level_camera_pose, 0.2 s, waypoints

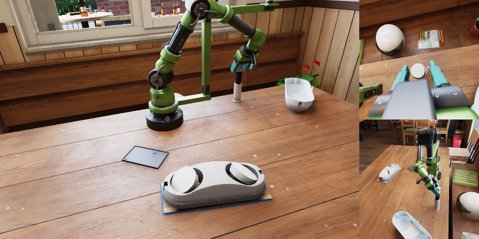R 276 382 1181, -18 79 59, 95 0 30, 55. Camera 556, -2 49 87, 100 5 0
R569596545482579559595500530055

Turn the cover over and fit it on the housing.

R579586530490573567599500514015
